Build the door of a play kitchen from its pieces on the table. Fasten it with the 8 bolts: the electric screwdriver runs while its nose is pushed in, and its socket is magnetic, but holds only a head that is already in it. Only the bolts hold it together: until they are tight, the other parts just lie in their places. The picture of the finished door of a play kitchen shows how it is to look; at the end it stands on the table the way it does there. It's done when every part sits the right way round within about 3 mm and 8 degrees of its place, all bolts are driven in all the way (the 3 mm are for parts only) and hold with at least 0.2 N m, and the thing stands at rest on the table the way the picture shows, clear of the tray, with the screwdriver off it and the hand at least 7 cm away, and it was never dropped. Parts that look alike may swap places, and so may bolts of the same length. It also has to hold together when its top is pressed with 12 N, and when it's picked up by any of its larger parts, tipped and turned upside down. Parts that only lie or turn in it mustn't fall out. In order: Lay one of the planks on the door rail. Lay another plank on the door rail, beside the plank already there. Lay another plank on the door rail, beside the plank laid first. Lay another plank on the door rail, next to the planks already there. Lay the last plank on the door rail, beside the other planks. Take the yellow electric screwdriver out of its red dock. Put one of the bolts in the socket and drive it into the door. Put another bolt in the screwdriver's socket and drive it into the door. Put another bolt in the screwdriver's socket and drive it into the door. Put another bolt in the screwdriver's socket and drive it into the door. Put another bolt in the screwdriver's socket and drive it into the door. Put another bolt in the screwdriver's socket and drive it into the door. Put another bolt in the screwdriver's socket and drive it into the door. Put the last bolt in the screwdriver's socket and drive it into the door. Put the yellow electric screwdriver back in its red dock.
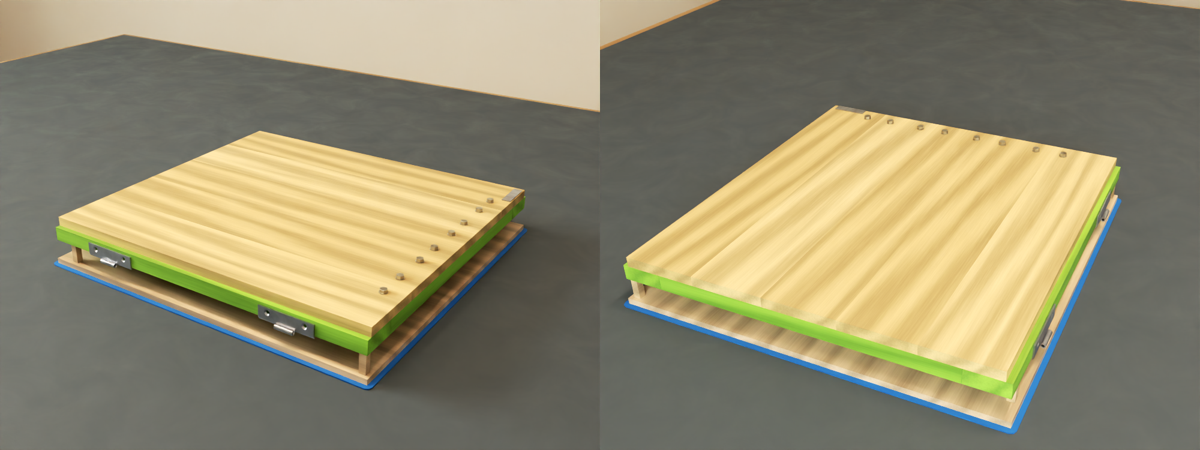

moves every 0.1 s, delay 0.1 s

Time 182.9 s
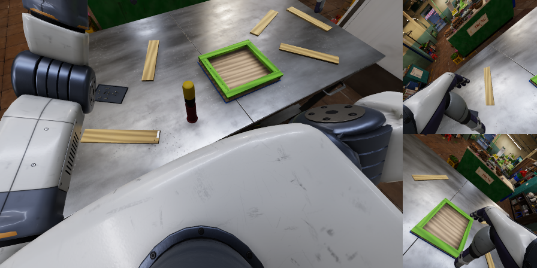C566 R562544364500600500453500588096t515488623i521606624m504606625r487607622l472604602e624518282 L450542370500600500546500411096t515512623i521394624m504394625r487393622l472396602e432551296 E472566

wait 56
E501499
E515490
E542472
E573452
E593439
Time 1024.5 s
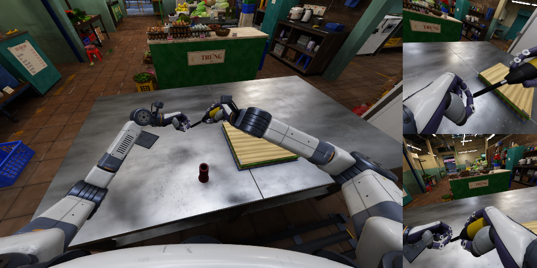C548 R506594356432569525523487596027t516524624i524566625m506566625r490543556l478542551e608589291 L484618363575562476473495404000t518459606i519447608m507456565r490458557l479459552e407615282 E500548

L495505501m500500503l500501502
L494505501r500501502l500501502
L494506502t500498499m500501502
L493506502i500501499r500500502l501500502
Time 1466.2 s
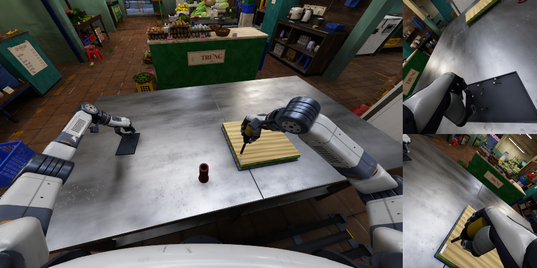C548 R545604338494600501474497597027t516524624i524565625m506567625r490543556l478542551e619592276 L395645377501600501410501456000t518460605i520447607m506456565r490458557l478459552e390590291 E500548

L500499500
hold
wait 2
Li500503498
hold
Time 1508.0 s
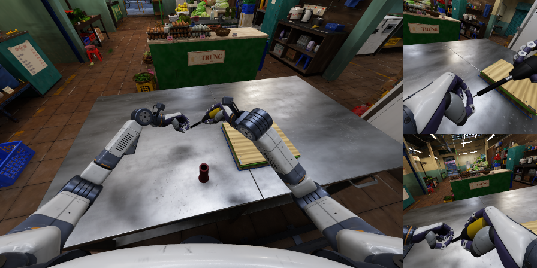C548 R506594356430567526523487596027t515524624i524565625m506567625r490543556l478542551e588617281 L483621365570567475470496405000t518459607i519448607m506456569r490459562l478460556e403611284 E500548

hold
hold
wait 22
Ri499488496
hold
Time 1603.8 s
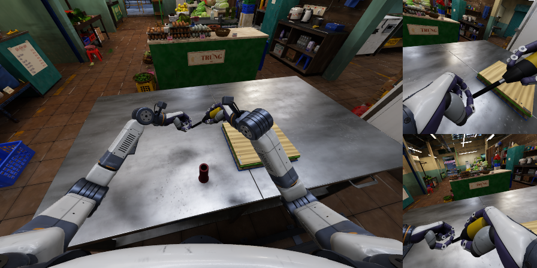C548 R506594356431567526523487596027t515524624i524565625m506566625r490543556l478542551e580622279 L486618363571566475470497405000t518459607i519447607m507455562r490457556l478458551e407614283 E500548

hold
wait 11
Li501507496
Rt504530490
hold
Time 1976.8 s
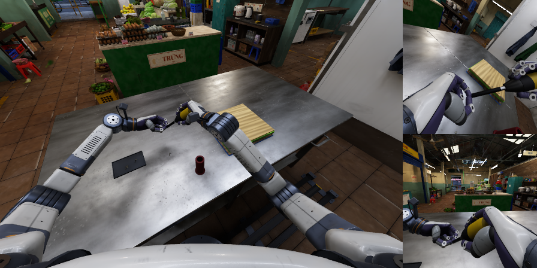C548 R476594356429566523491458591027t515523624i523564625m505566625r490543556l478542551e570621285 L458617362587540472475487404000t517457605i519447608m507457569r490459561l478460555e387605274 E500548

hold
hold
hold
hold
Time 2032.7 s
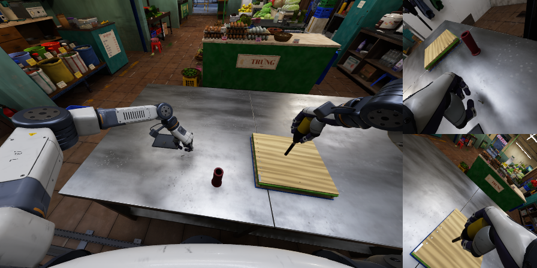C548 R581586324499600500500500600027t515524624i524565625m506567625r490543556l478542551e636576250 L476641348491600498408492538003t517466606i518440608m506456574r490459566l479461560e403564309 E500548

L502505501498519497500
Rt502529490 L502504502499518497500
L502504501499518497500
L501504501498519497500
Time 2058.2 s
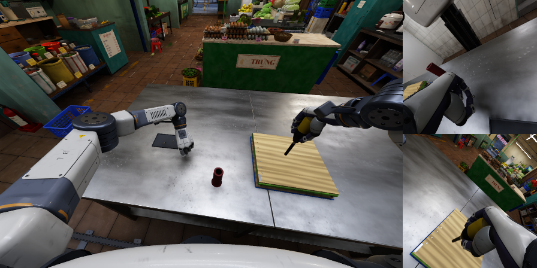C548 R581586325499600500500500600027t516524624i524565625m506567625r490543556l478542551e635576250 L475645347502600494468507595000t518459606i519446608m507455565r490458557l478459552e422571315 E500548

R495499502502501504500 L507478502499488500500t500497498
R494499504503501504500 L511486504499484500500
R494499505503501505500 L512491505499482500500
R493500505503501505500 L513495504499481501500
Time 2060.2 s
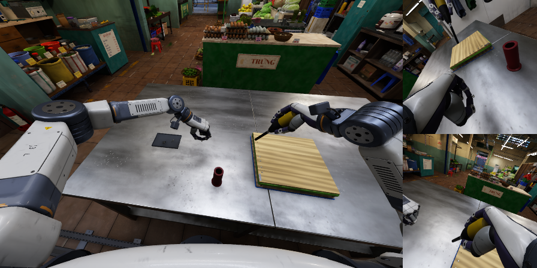C548 R565586336462589525513479597027t515524624i524565625m506567625r490543556l478542551e626598250 L501629355508599492400508497000t518459606i519446607m507455565r490458557l478459552e411559314 E500548

R492500505503501506500 L513496505497481500500
R492500505503501505500 L514496506495482499500
R493500505504501505500 L514495505493484497500
R493500505504502506500 L514495505491485495500
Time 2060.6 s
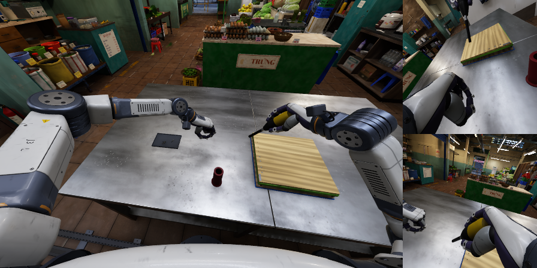C548 R562586338456585529516476596027t515524624i524565625m506567625r490543556l478542551e624601250 L506628357510599490404507473000t518459606i519446607m507455565r490458557l478459552e413555314 E500548

R493500505504502506500 L514495506490486494500e508500503
R492501505503501506500 L514496506488488493500
R492501505503501506500e488511496 L513496506487490492500
R493501505503501506500 L512497506487491491500
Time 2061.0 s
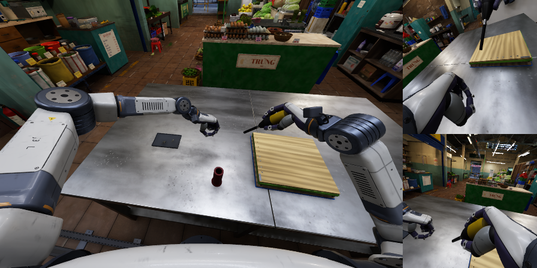C548 R559586341450579535520472594027t515524624i524565625m506567625r490543556l478542551e620607250 L512625359521595478412509453000t518459606i519446607m507455565r490458557l478459552e417555316 E500548

R493501505504501505500 L512496506487491491500
R492502505504501505500 L512497505486491491500
R492502506504501506500 L512496506486491491500
R491504507503502506500 L512498506486491491500
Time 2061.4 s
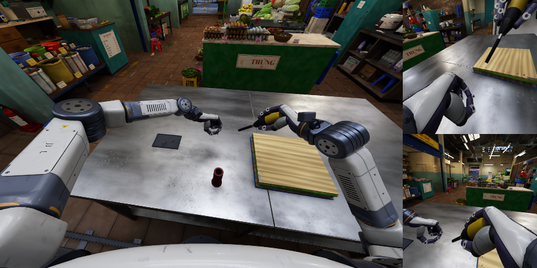C548 R555588344443572540525469592027t515524624i524565625m506567625r490543556l478542551e613614248 L519625361539584462422509439000t518459606i519446607m507455565r490458557l478459552e420565316 E500548

R488507507503502505500 L512497505486491491500
R487509508502501503500 L512497505487491491500e506524497
R489510508501500502500 L511497506487491491500t500497498
R491509507501500501500 L510499505488491491500e505522496
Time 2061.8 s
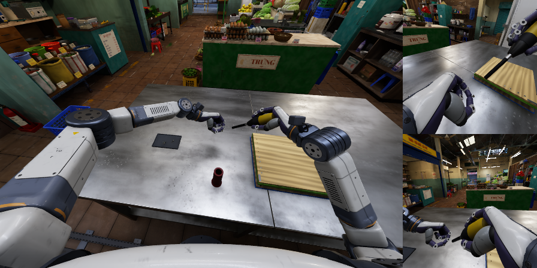C548 R550592347439567543528467590027t515524624i524565625m506567625r490543556l478542551e607620249 L525623363554569453431505428000t518459606i519446607m507455565r490458557l478459552e423574315 E500548

R493507505 L510498503490493493500
R494506503t504530489 L507499501493496496500
R496505503 L503499501497498498500
R498503502 L500500500
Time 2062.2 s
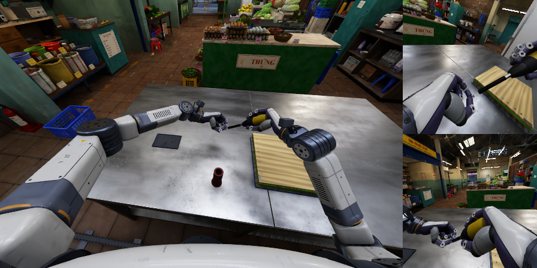C548 R547595349439566544529467590027t516524624i524565625m506567625r490543556l478542551e604622249 L528622364564558450438500422000t518459605i519446607m507455565r490458557l478459552e425578314 E500548

R499501501 L499499500
hold
hold
hold
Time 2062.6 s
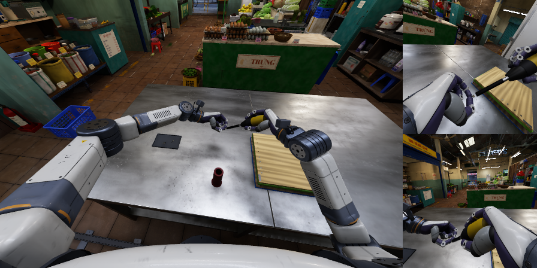C548 R547596350439566544529467590027t516524624i524565625m506567625r490543556l478542551e604622249 L528622364564558450438501421000t518459605i519446607m507455565r490458557l478459552e424578314 E500548

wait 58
Rm499486495
hold
hold
hold
hold
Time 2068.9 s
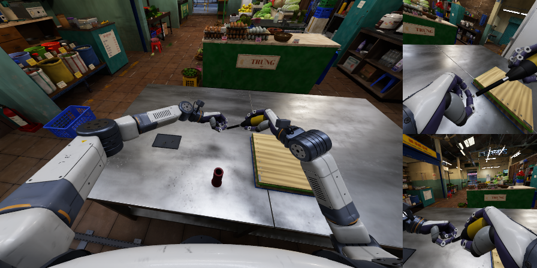C548 R547596350439566544529467590027t516524624i524565625m506566625r490543556l478542551e604622249 L528622364564558450438501421000t518459605i519446607m507455565r490458557l478459552e424578314 E500548

hold
Rt503529490
hold
hold
hold
hold
hold
Rt502529490
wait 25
Ri498489497
hold
Rt502529490
hold
hold
hold
hold
hold
hold
Rm500486494
hold
hold
hold
L501499499500498504500
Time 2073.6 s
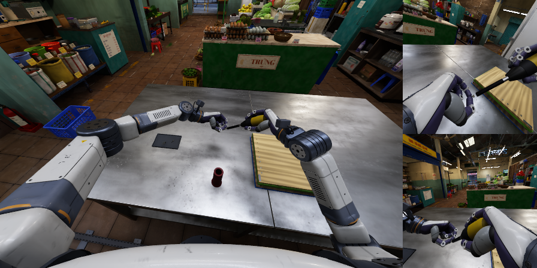C548 R547596350439566544529467590027t516524624i524565625m506567625r490543556l478542551e604622249 L528622364564558450438501421000t518459605i519446607m507455565r490458557l478459552e424578314 E500548

L501498498501495509500
L501497498501495509500
L501498498
L501498498
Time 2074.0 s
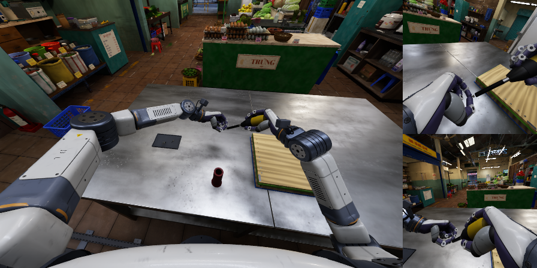C548 R547596350439566544529467590027t516524624i524565625m506567625r490543556l478542551e604622249 L529621364561564454443496418000t518459605i519446607m507455565r490458557l478459552e423570316 E500548

L501498499
Rt501529490 L501498499
L502498498
hold
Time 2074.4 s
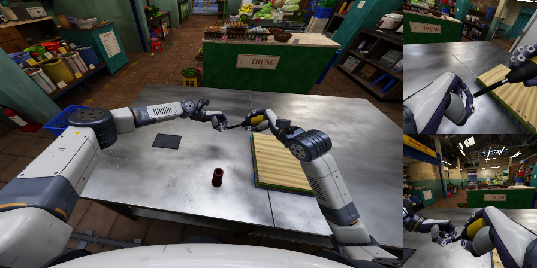C548 R547596350439566544529467590027t515524624i524565625m506567625r490543556l478542551e604622249 L529621363561564454443495418000t517459605i519446607m507455565r490458557l478459552e423569316 E500548

Rt502529490 L502499499
hold
L501499501
hold
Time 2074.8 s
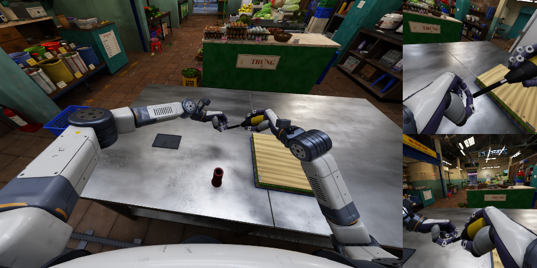C548 R547596350439566544529467590027t515524624i524565625m506567625r490543556l478542551e604622249 L530620363561564454443495418000t517459605i519446607m507455565r490458557l478459552e424569316 E500548

L499499499
L498500497
L498500497
hold
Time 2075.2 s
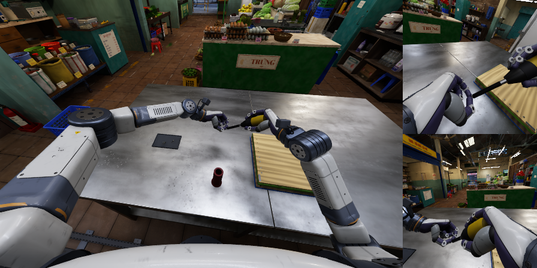C548 R546596350439566544529467590027t515524624i524565625m506567625r490543556l478542551e604622249 L529620363561564454443495418000t517459605i519446608m507455565r490458557l478459552e423569316 E500548

L501500500
L502500502
L503500503
Rt503529490 L501500501
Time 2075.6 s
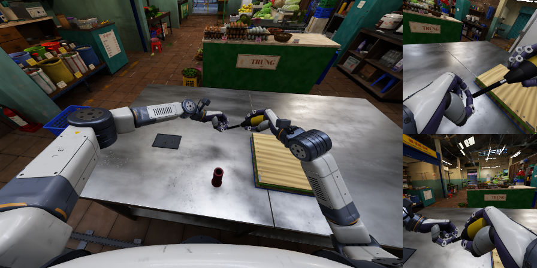C548 R547596350439566544529467590027t515524624i524565625m506567625r490543556l478542551e604622249 L530620363561564454443495418000t517459605i519446608m507455565r490458557l478459552e424570316 E500548

L499500499
L497500497
L497500497
L498500497
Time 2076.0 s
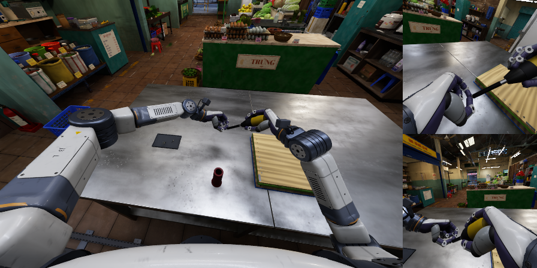C548 R547596350439566544529467590027t515524624i524565625m506566625r490543556l478542551e604622249 L529620363561564454443495418000t517459605i519446608m507455565r490458557l478459552e423569316 E500548

L499499498
hold
hold
hold
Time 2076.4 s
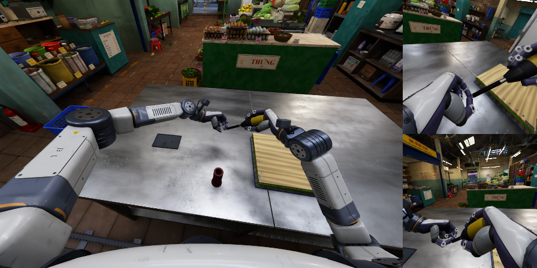C548 R547596350439566543528467590027t515524624i524565625m506566625r490543556l478542551e604622249 L529620362561564454443495418000t517459605i519446608m507455565r490458557l478459552e423569316 E500548

Li501503498
hold
hold
Li500503499
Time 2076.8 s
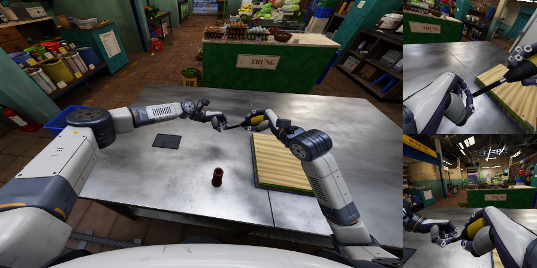C548 R547596350439566543528467590027t516524624i524565625m506566625r490543556l478542551e604622249 L529620362561564454443495418000t517459605i519446607m507455565r490458557l478459552e423569316 E500548

hold
hold
hold
hold
Rt502529490
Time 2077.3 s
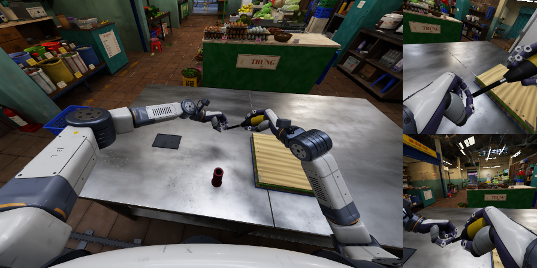C548 R547596350439566543528467590027t516524624i524565625m506566625r490543556l478542551e604622249 L529620362561564454443495418000t517459605i519446608m507455565r490458557l478459552e423569316 E500548

L500500500t501495498i501505498
L501500501t501492496i502508496
L502500501t501490494i502509494m500500499
Lt501489494i501510494r500499499l500499499
L501499499
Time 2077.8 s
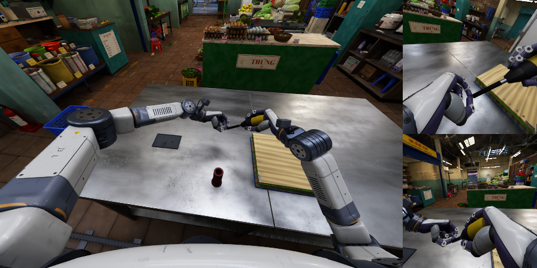C548 R547596350439566544528467590027t516524624i524565625m506566625r490543556l478542551e604622249 L530620363561564454443495418000t517458606i521446608m507455564r490458557l478459552e423569316 E500548

L502498499m500500499
L503496498r500500499
Rm500487495 L504495497
L504495496t503490494
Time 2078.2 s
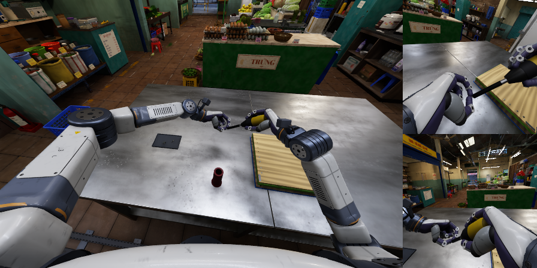C548 R547595350439566544529467590027t516524624i524565625m506566625r490543556l478542551e604622249 L530620363561564454443495418000t516458606i523446608m507455563r490457556l478458551e423569316 E500548

L505495496
L505494496501500500500
L504494496501500501500i498510493
L503495496500499502500t502492495i499508495
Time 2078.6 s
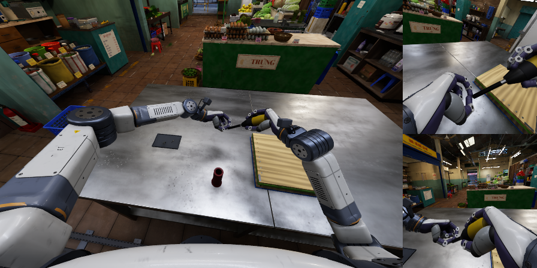C548 R547595350439566544528467590027t515523624i524564625m506566625r490543556l478542551e605621249 L531619362561565454443495418000t517456605i522449607m507455563r490457556l478458551e423567316 E500548

Rt502530490 L504495496500498504500i499508496
L504495497501498504500t503493496
L503497498501500501500t504492495i502509495
R500499500 L500500500500500500500t504491494i502510494
